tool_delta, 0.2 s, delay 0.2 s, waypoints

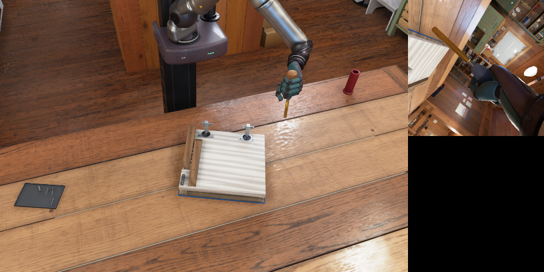R 255 807 939, -85 11 -51, 53 18 -83, 0, tips 35 63 103, 20 37 69, 5 35 70, -9 28 69, -21 27 69. Base. Camera 1087, 1 74 68, 100 -1 0

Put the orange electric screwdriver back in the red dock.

R494514388465500499500t499502499i501507487m499508487r498514482l498513478 B500500500
